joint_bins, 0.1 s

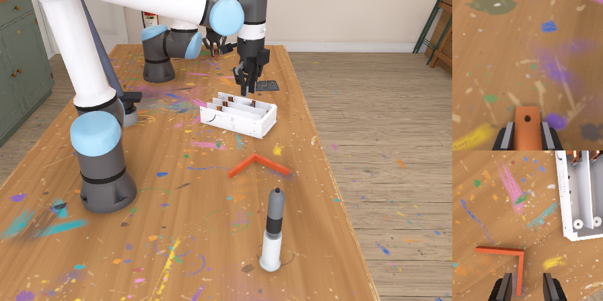R joints 12 -6 113 107 90 -133, 449 -200 991, -1 -1 -100, 58 82 -1, 32. L joints -76 7 132 117 77 28, 318 678 792, 13 -42 -90, -96 -29 0, 26. Camera 396 -1185 1437, -1 83 -56, 100 1 0

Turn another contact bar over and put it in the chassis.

129 128 128 129 128 131 95 128 127 128 127 128 128 0
